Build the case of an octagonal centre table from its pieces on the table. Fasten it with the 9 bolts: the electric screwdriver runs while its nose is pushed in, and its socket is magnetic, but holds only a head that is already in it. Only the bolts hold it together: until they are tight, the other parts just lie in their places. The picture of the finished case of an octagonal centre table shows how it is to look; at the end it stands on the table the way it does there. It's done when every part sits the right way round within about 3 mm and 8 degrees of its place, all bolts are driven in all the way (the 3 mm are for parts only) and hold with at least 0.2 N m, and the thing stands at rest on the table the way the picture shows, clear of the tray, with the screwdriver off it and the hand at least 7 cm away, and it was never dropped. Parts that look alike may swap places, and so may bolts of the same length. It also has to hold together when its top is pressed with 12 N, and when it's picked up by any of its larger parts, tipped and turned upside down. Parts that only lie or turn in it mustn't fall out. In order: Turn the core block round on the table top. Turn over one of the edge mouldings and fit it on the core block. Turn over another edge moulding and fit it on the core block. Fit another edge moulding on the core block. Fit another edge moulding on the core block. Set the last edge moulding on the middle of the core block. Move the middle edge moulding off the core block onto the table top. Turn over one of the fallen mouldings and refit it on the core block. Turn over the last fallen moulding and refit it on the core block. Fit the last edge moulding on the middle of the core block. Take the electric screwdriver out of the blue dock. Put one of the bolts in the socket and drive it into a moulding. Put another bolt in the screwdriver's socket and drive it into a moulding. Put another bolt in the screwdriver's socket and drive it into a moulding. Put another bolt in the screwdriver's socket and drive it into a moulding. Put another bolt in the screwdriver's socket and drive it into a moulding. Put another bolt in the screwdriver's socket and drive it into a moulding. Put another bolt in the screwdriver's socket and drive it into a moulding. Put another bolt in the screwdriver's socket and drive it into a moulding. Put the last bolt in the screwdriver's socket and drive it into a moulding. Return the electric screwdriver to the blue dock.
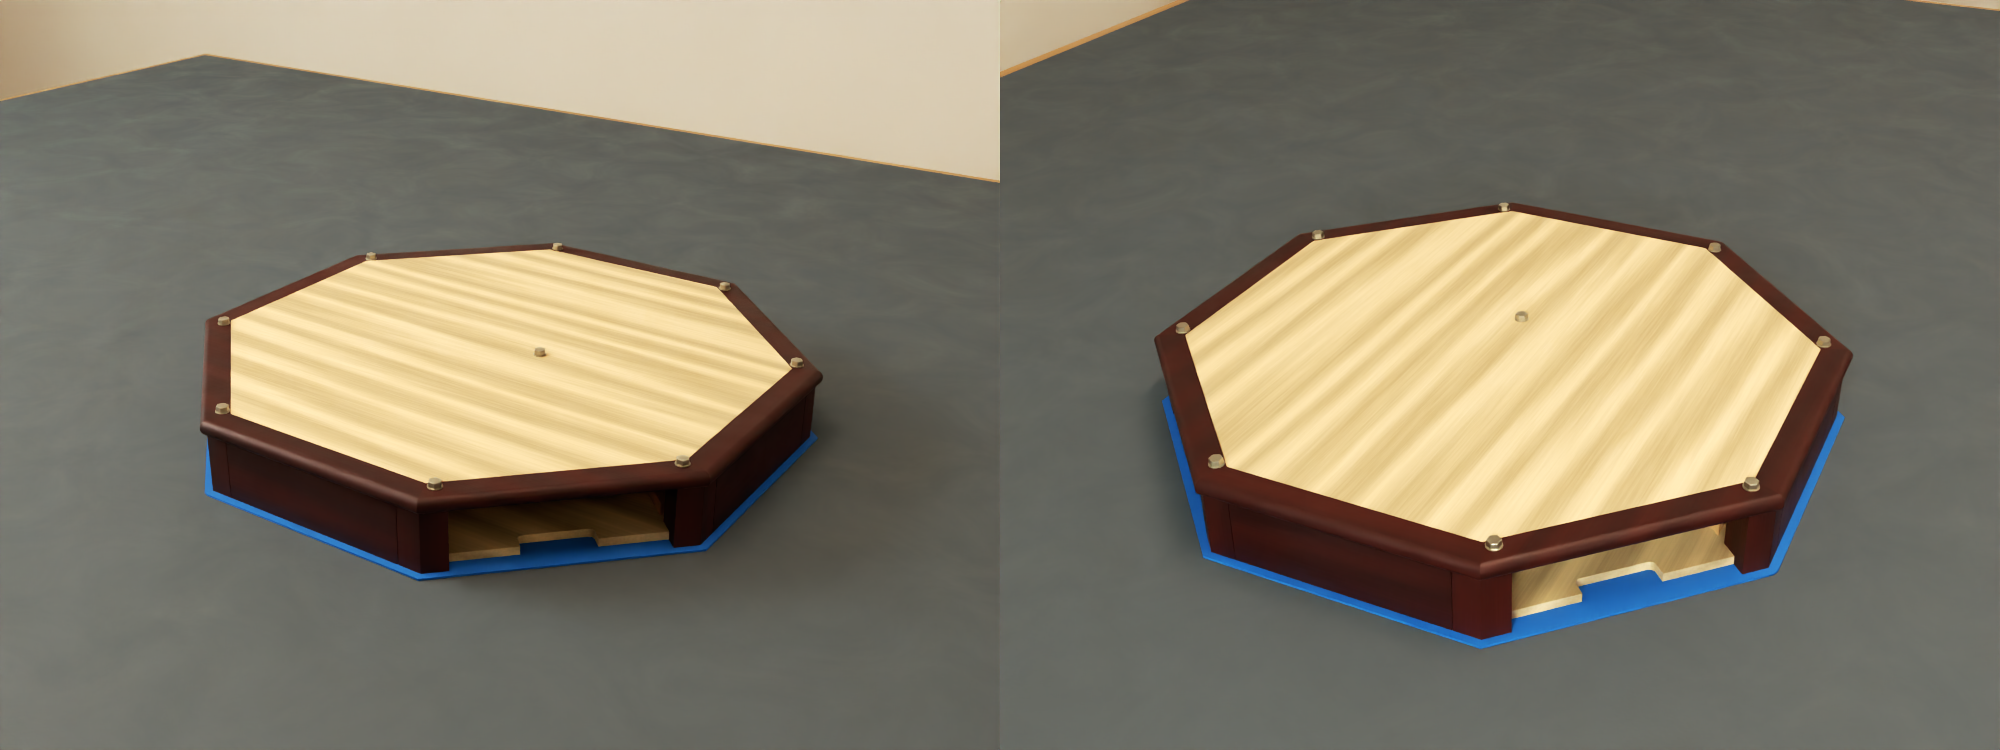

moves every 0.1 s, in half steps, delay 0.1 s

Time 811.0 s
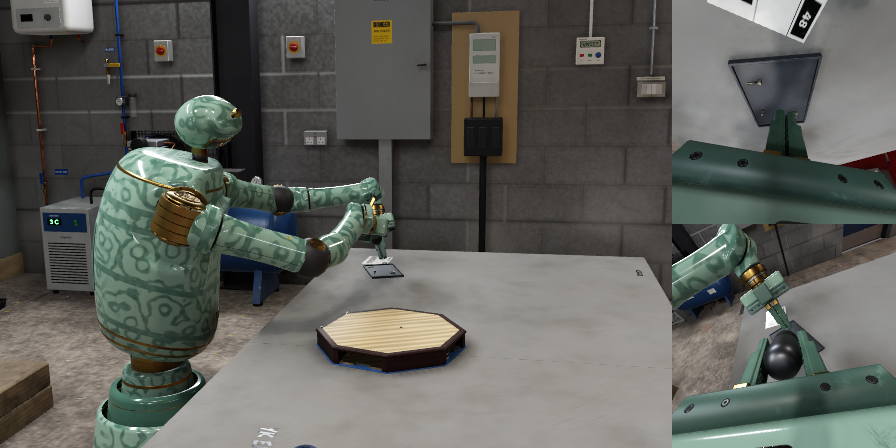C510 R524614815523535591596508473036e481605699 L531641847515585450597479494001e452597859

L499494493
L498492492
L497490489
R499500502501500498500 L498490487
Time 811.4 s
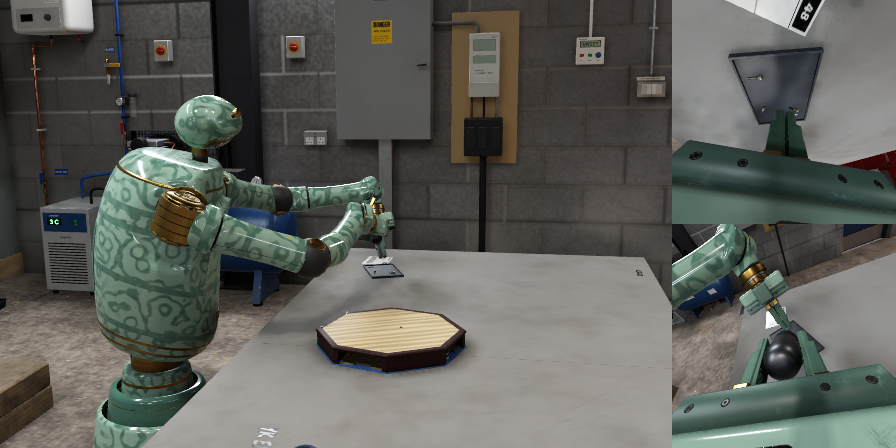C510 R524614814523535591596508473036e481605699 L531640846515586451598479494001e451596859

L498490487
L499490490
R498500504
hold
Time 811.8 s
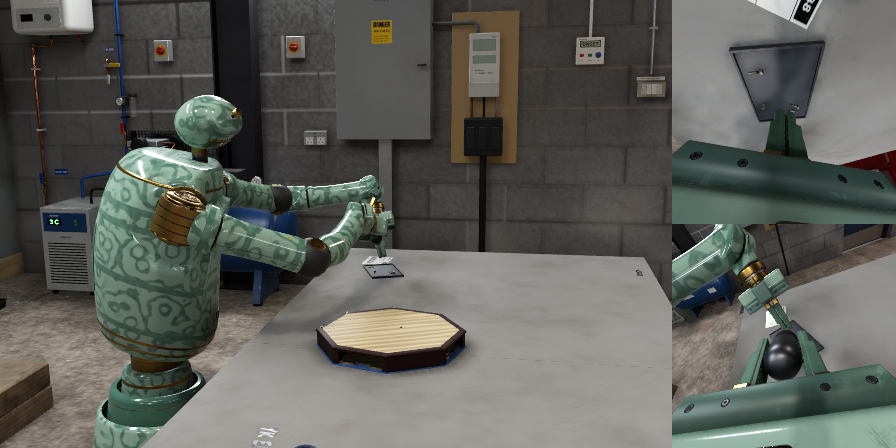C510 R524614814523535591596507473036e481605699 L530640845515586451598479494001e451596860

L499494493
L498494495
L499498497
L500500500
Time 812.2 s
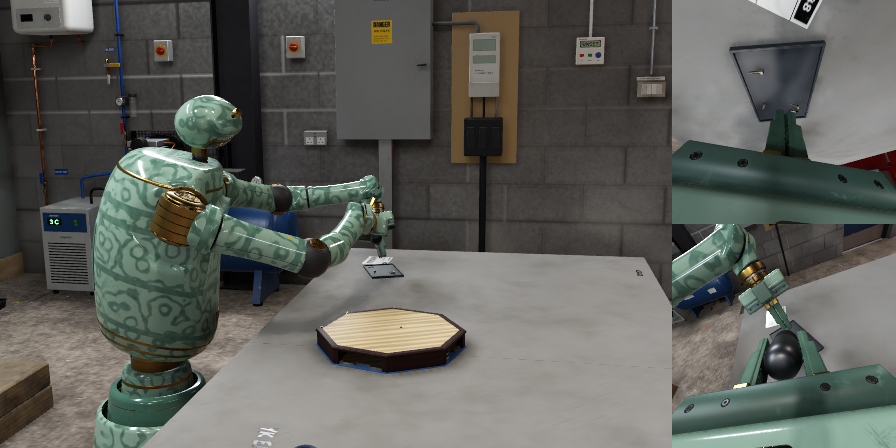C510 R524614814523535591596507473036e481605699 L531640845515586451598479494002e451596860

L499500502
L499498502
L498498499
hold
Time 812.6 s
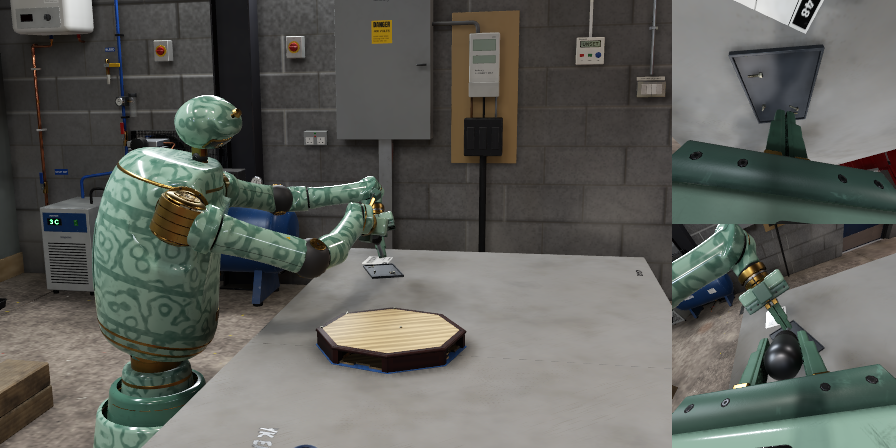C510 R524614814523535591596507473036e481605699 L531640846515585450598479494001e451596859

hold
hold
hold
hold
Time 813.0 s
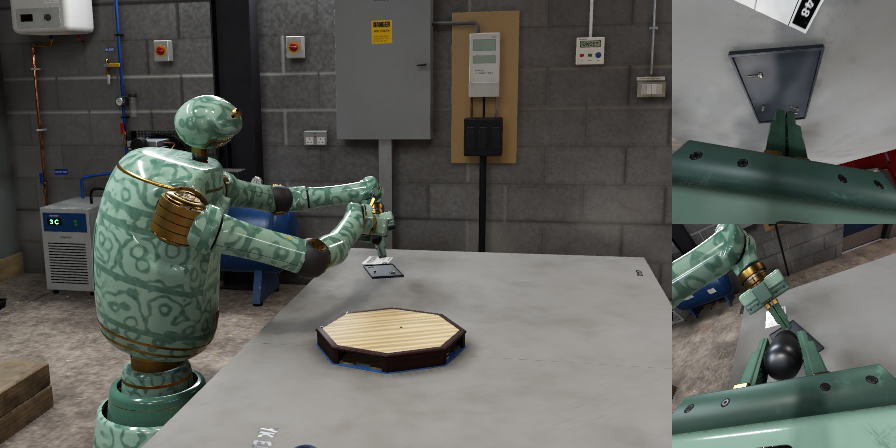C510 R524614814523535591596507473036e481605699 L531640846515585450597479494001e451596859

hold
hold
hold
hold
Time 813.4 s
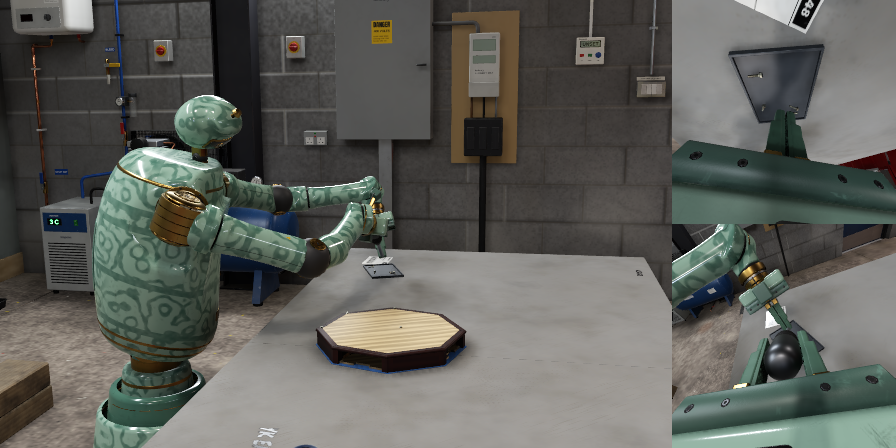C510 R524614814523535591596507473036e481605699 L531640846515585450597479494001e451596859

hold
hold
hold
hold
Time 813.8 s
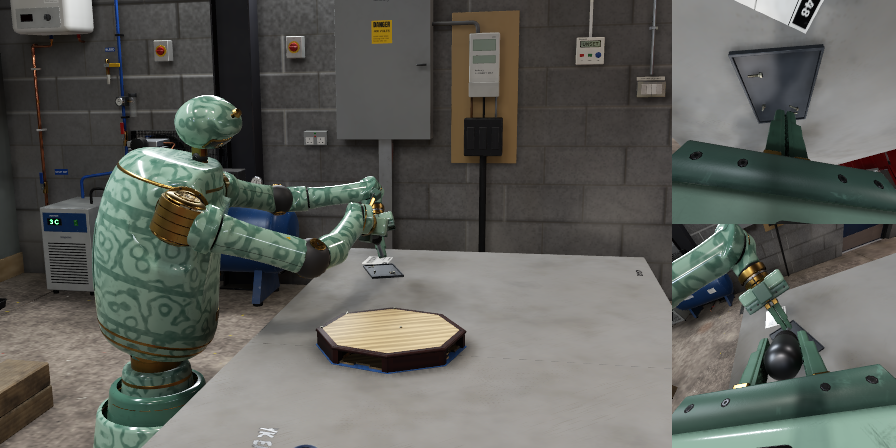C510 R524614814523535591596507473036e481605699 L531640846515585450597479494001e451596859

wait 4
L498500499500500500514
L498500499500500500513
hold
L498498499
L497496501
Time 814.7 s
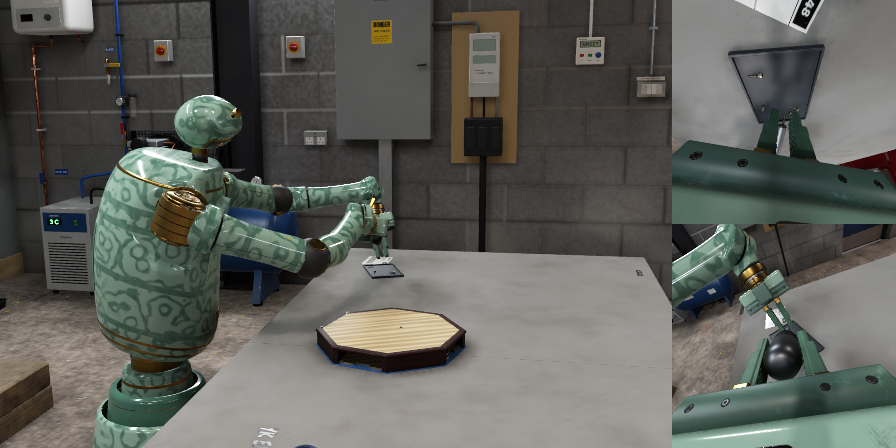C510 R524614815523535591596507473036e481605699 L531641846515585450598479494014e451597859

L496490507
R500492496 L496482516500504500500
R501482489 L493476521500510500500
R504468480 L489476521503526499500
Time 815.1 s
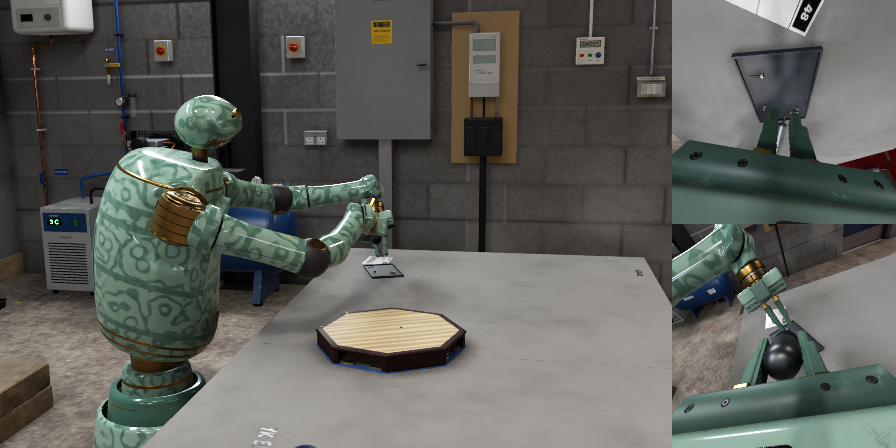C510 R524613814523535591596507473036e482605698 L530638848514585450597479491014e452595859

R508452468 L486480517507546499500
R513440455500500500500 L485488510510566499500
R517434443495500502500 L484494505512582499500
R519444431487502502500e523450449 L483498502513592498500
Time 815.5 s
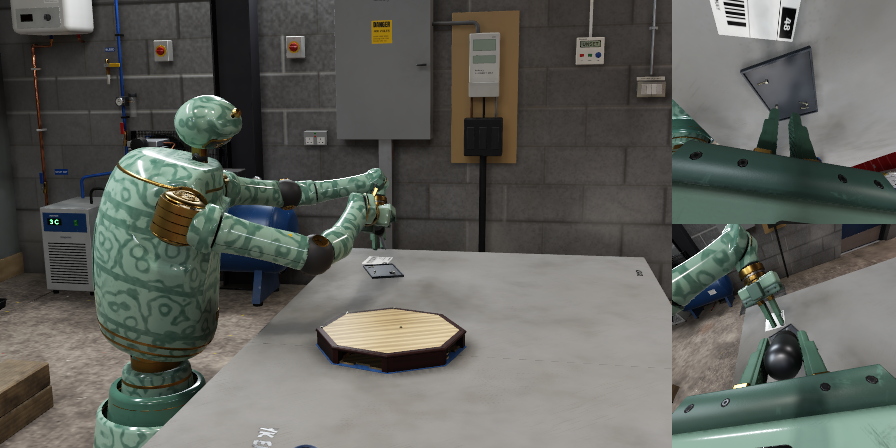C510 R527603806523536590596507473036e486599691 L527635851496588452586479453014e464589850

R521460423480504503500 L483498502512594495500
R525476416475506505500 L484500505513594493500
R528486411469508506500 L486500508511596492500
R530492407467510507500 L489500508509596491500e493506510
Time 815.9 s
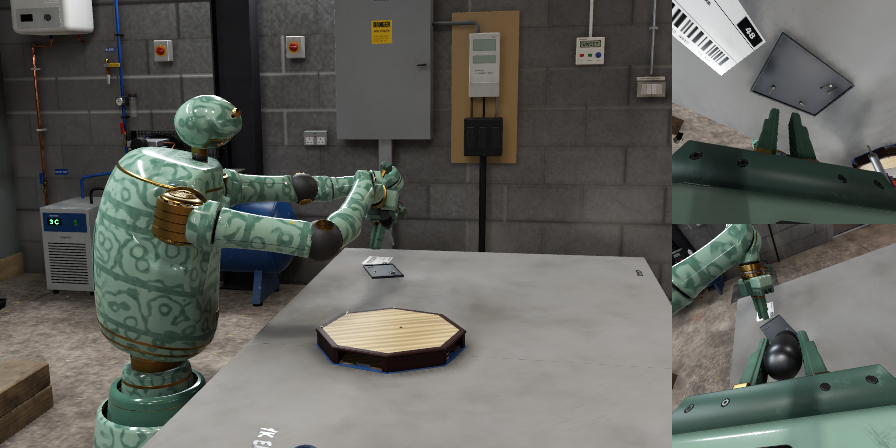C510 R532596789524552582595505468036e489587680 L524635852472592472534482408014e472586841

R529494404467508507500 L493498505506594489500e479504530
R528496402468508508500 L492500507504592488496e474502536
R528496402470508509500 L493500505501592489500
R527494401472508510500 L494500503497594489500
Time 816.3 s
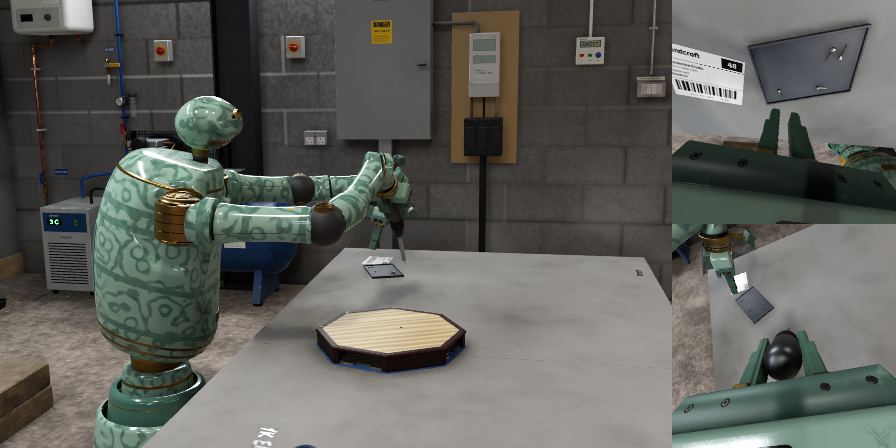C510 R538596768525572565592502462036e490577671 L523636854470595499463487408010e466587848

R527494401474508511500 L496502503495594488500
R529490400475506509500 L496500503495594488500
R530488403477504508500 L496498503493592492500
R529488404479504509500 L497498501490592493500
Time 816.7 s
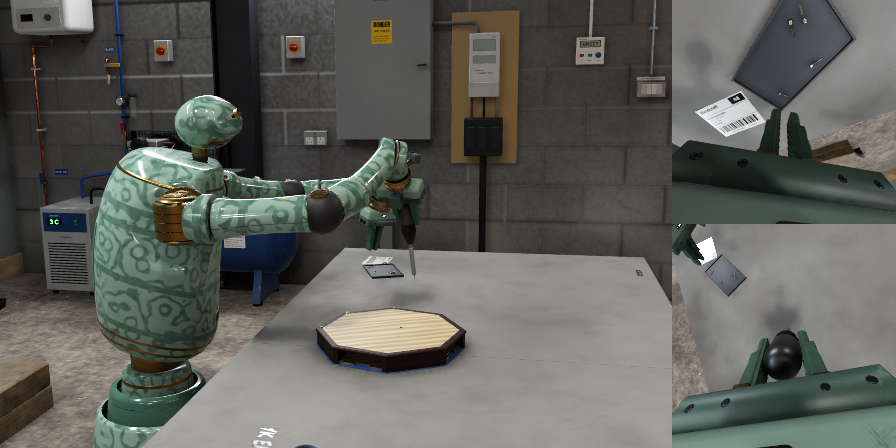C510 R545594746522585548590501457036e489570666 L522636855483598513411491456010e459594854

R528490402479504509500 L496500498489594494500
R526490402479504509500 L496500498488594496500
R526490402482504508500 L495500497488594498500
R525494407485502508500 L493500496488592501500
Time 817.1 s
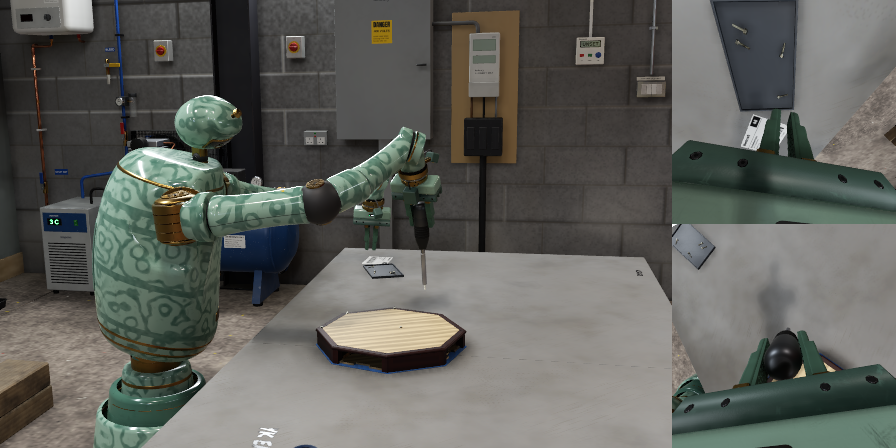C510 R552592723516593533589501455036e488565663 L521636854498599511406495534010e453601857

R524498413487502507500 L494500494488594501500
R519504428488500505500 L494502494489590503500
R512510449491500504500 L491506495490584506500e495504502
R507514470 L493514496493568505500
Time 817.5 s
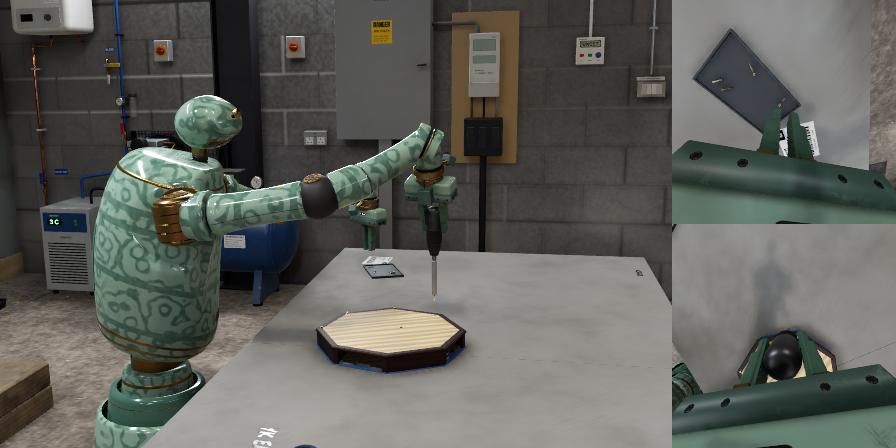C510 R556593709512596526589501455036e488564663 L520637853502600504443498582010e451604857

R502514488 L494520499495546502500
R498508495 L496524498496528503500
L497520501
L497512501500502500500
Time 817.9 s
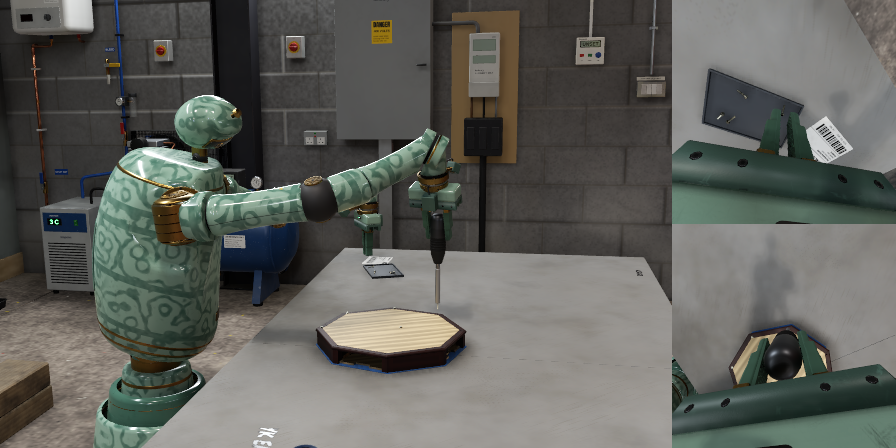C510 R557596706512596525589501454036e488565661 L520641853500600500471500596010e450607856

hold
R497496501498500499500
hold
hold
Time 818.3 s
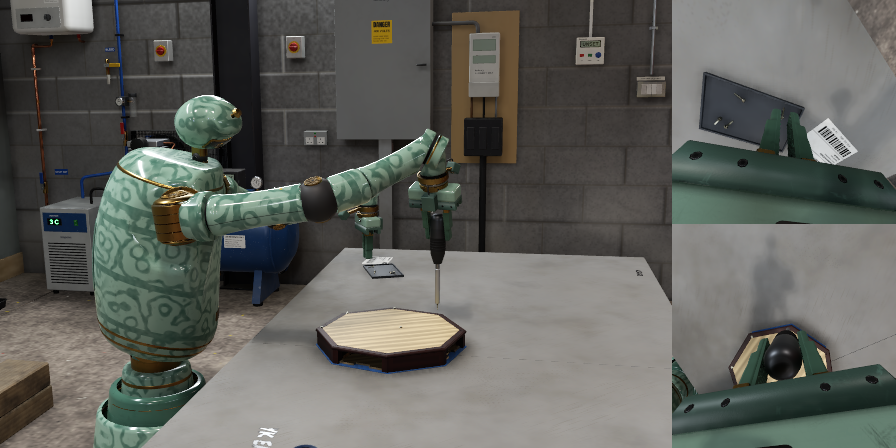C510 R557596706512596524589500454036e488565662 L520642853500600500471500596010e450607856

hold
hold
hold
hold
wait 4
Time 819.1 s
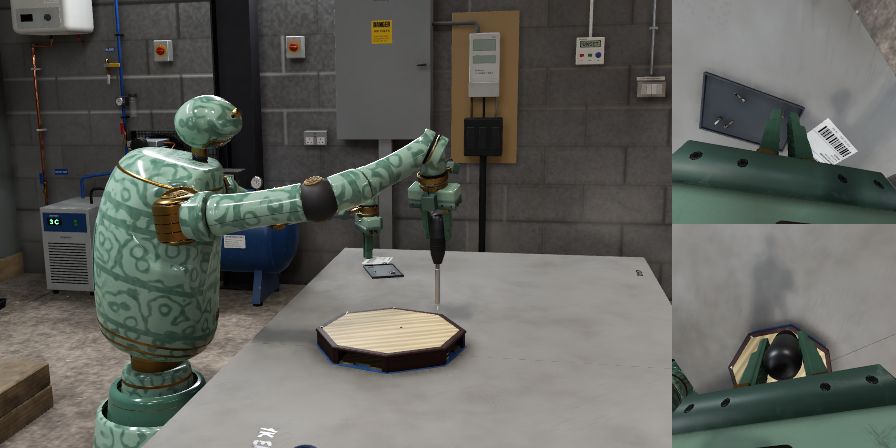C510 R557596706512596524589500454036e488565662 L520642853500600500471500596010e450607856

hold
hold
hold
hold
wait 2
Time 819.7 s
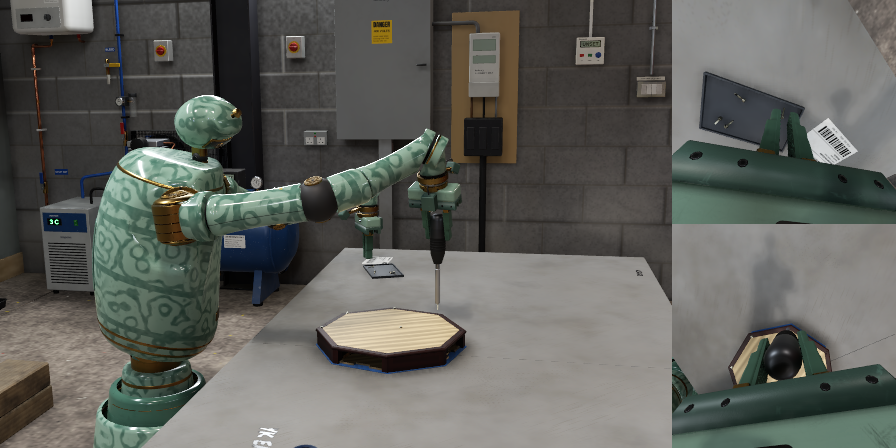C510 R557596706512596524589500454036e488565662 L520642853500600500471500596010e450607856

hold
hold
hold
hold
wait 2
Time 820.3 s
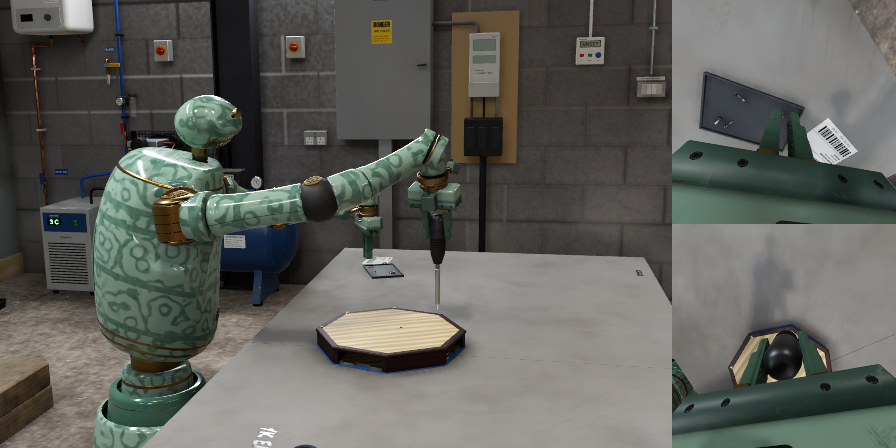C510 R557596706512596524589500454036e488565662 L520642853500600500471500596010e450607856

hold
hold
hold
hold
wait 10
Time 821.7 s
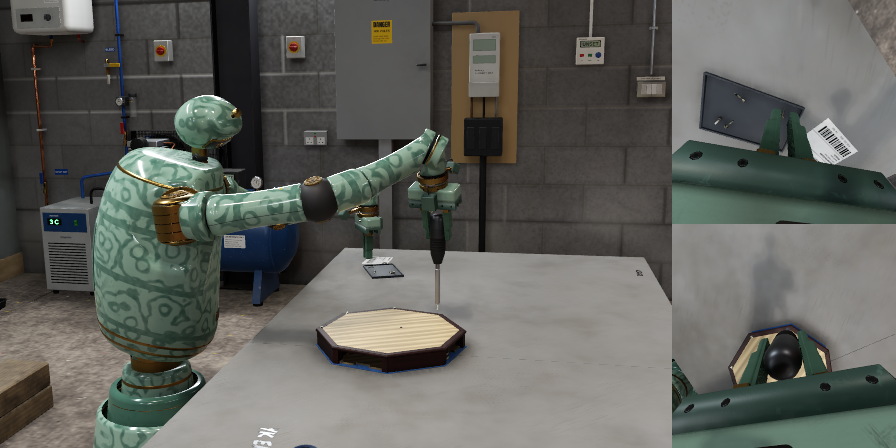C510 R557596706512596524589500454036e488565662 L520642853500600500471500596010e450607856

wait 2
R498498499 L500500500
R496502495 L502504501
R494504494 L505510503
R496506495 L510518503
R499504497 L512524504
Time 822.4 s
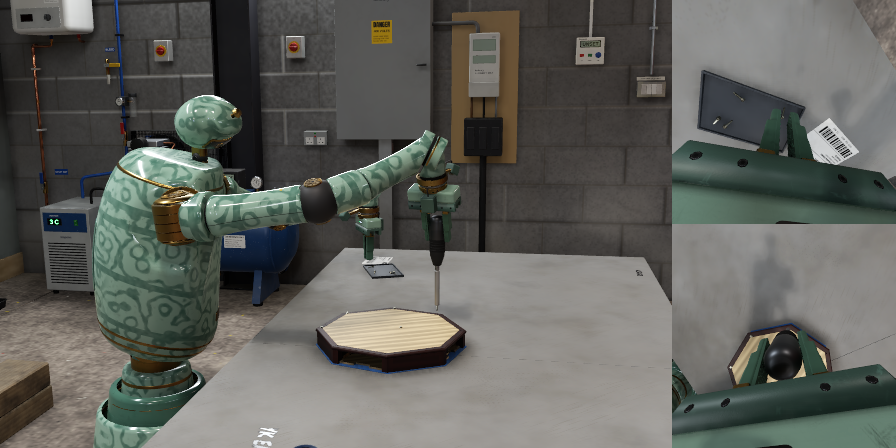C510 R556597706512596524589500454036e488566660 L521644853500600500471500596010e451609854

L509522505
L505516503
L499512502
L498510499
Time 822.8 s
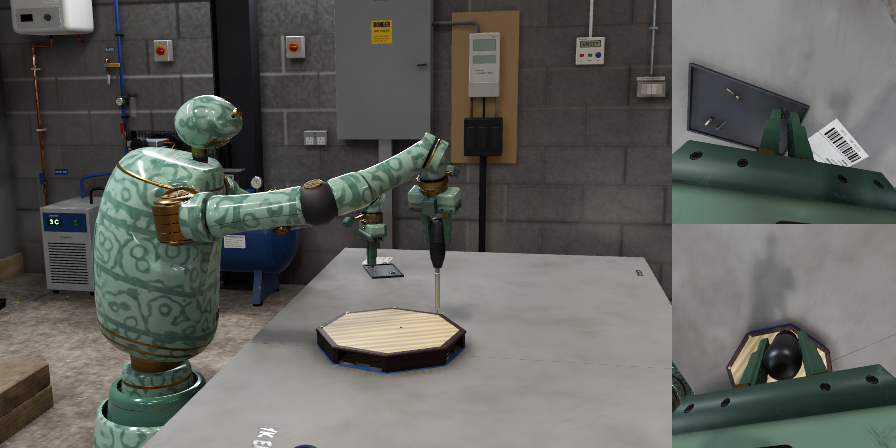C510 R556598705512596524589500454036e488566660 L523649854500600500471500596010e452610852

L498508499
hold
hold
L500500500
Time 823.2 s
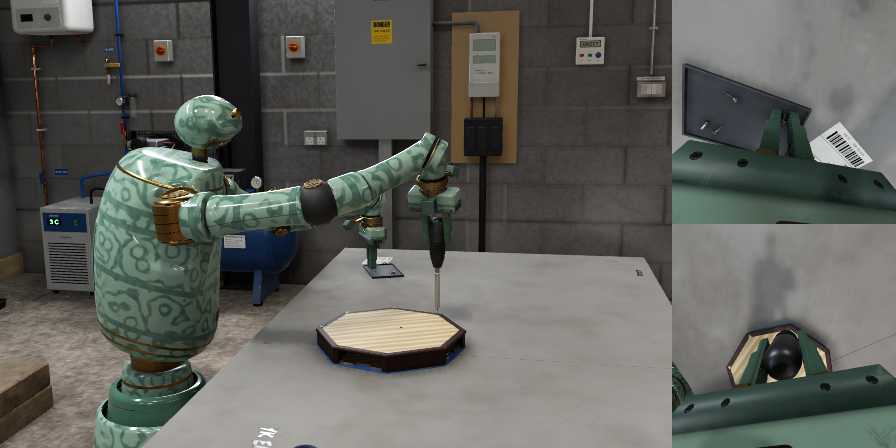C510 R556598705512596524589500454036e488566660 L523651854500600500471500596010e452611852

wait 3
R498498499
R498500499
hold
L497500501
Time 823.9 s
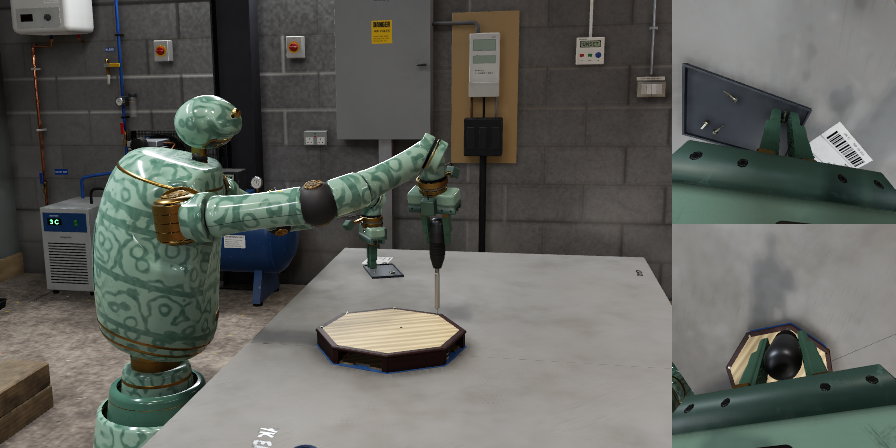C510 R556599705512596524589500454036e488567660 L523651854500600500471500596010e452611852

R499500502
hold
R497500501
R497500501
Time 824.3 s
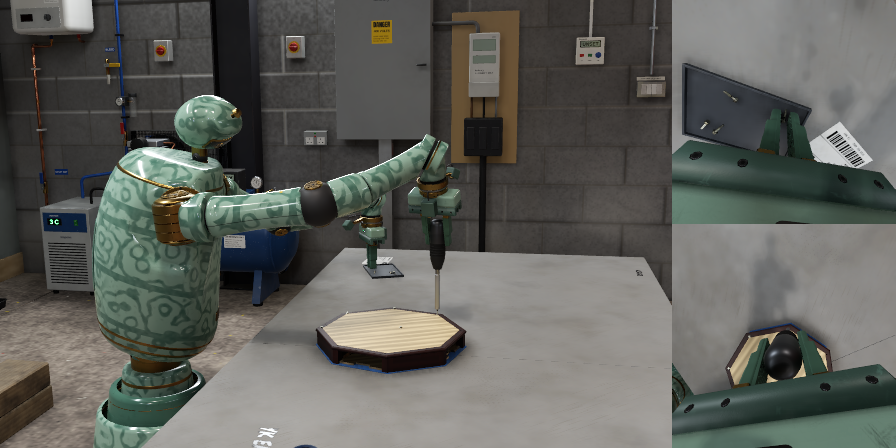C510 R556599706512596524589500454036e488567660 L523651854500600500471500596010e452611852

R497500501
R497500501
R497500501
R497502501
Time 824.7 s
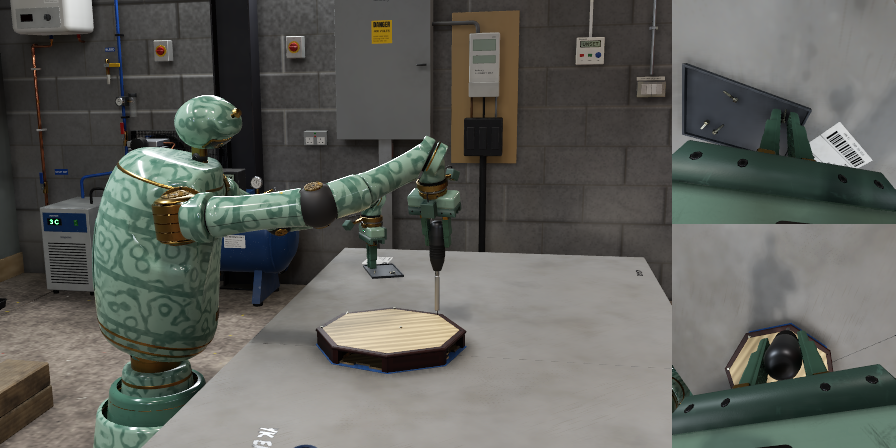C510 R556600706512596524589500454036e488568659 L523651854500600500471500596010e452611852

R497502501
R497502501
R498502499
R498502499501500503500
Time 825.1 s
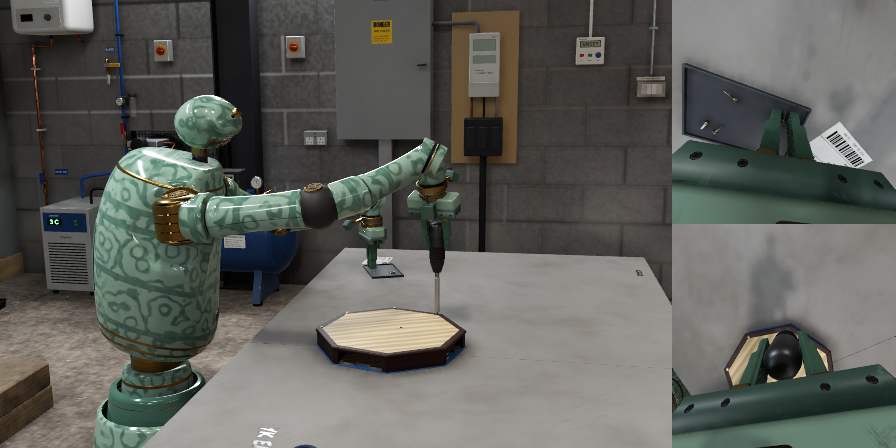C510 R556601706513596524589500454036e488568659 L523651854500600500471500596010e452611852

hold
R498496499500500500500
R497496501
hold
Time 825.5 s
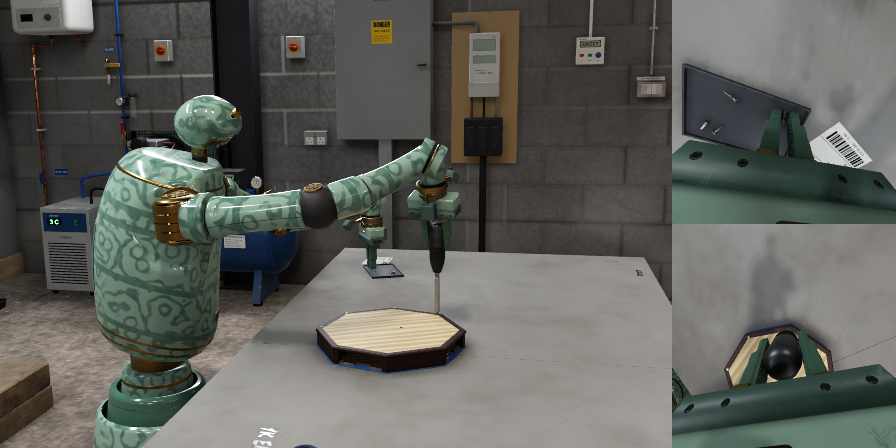C510 R556601706512596524589500454036e488568659 L523651854500600500471500596010e452611852

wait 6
R497498501
R497504501501500503500
R498508499
R497510501
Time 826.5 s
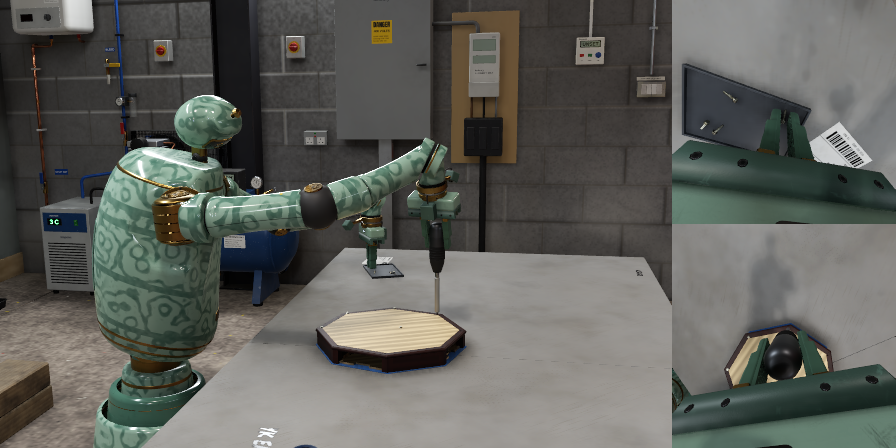C510 R556601706512596524589500454036e488568659 L522651854500600500471500596010e452611852

R497510501
hold
hold
R497510501
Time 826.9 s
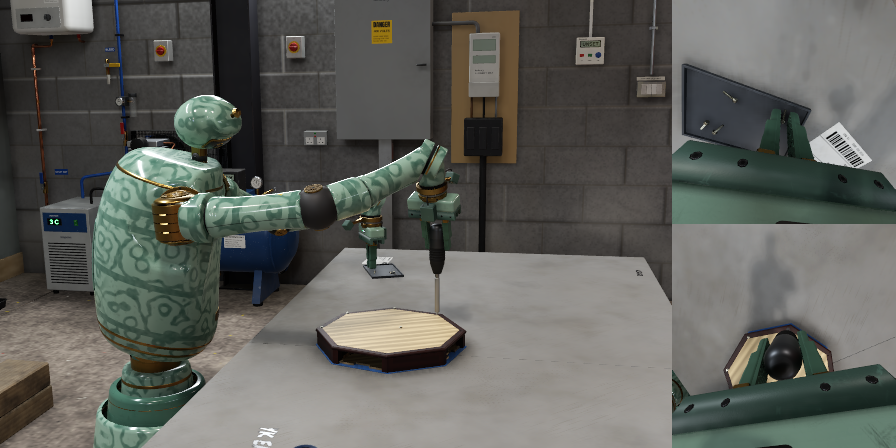C510 R556602706513596524589500454036e488569659 L522651854500600500471500596010e452611852

hold
hold
hold
hold
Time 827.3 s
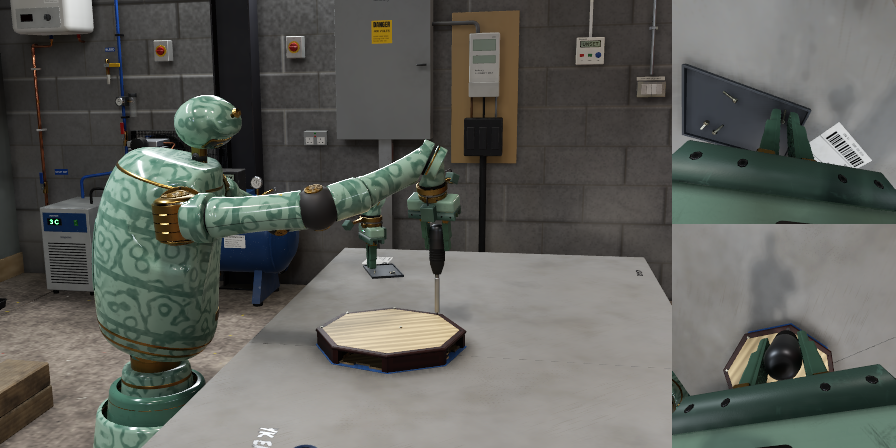C510 R556602706513596524589500454036e488569659 L522651854500600500471500596010e452611852

hold
Re503520504
R497510501
hold
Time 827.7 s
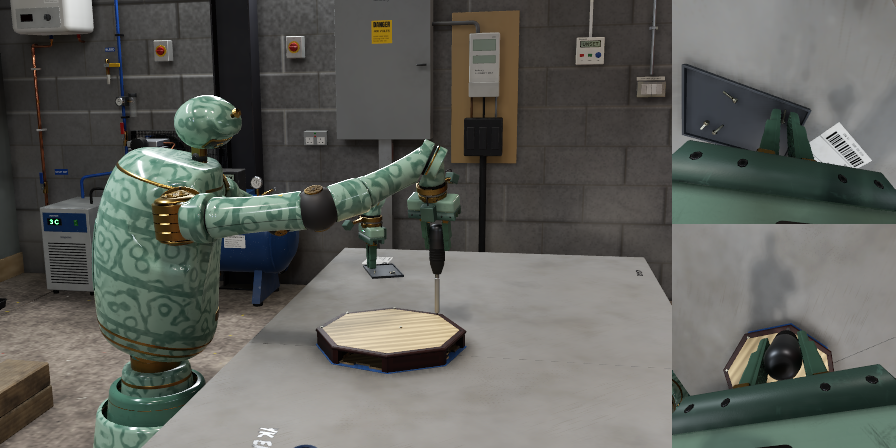C510 R556602706513596524589500454036e488571659 L522651854500600500471500596010e452611852

hold
hold
R500510500
hold
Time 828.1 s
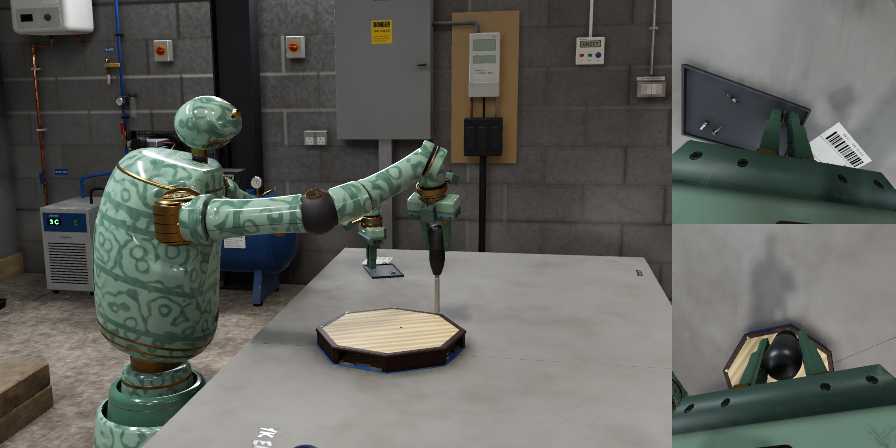C510 R556602706513596524589500454036e488571660 L522651854500600500471500596010e452611852

R497510501
R497510501
hold
hold
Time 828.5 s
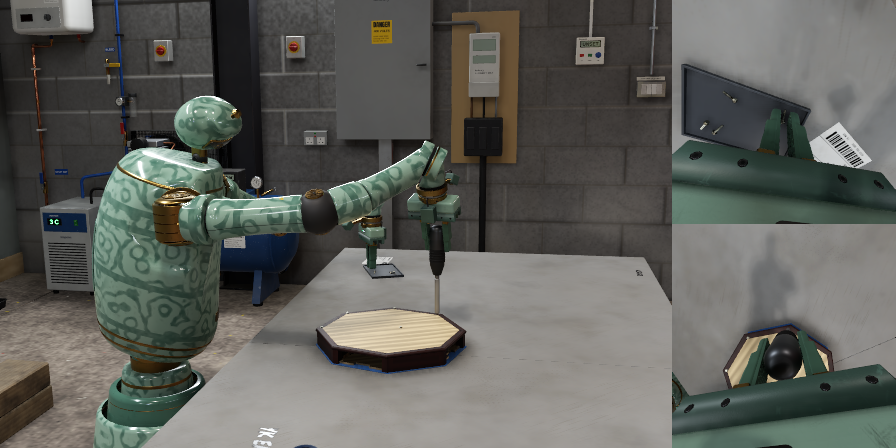C510 R556603706512596524589500454036e488571659 L522651854500600500471500596010e452611852

R497512501
hold
hold
hold
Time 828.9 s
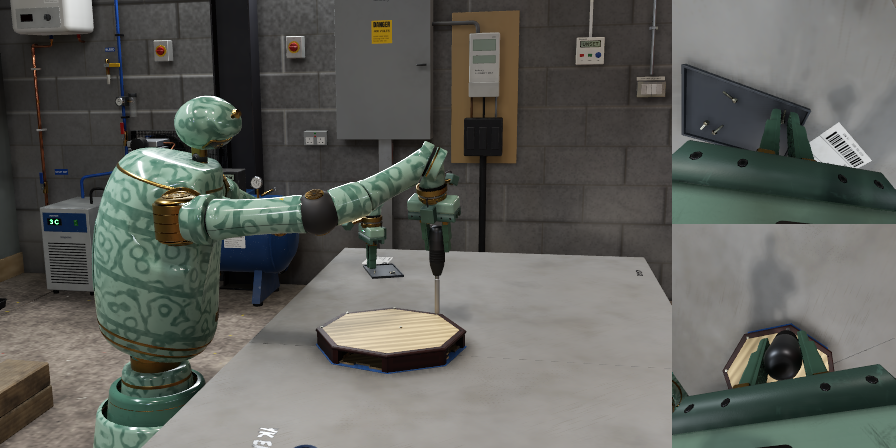C510 R556603706513596524589500454036e488571659 L522651854500600500471500596010e452611852

hold
hold
hold
Re501518507
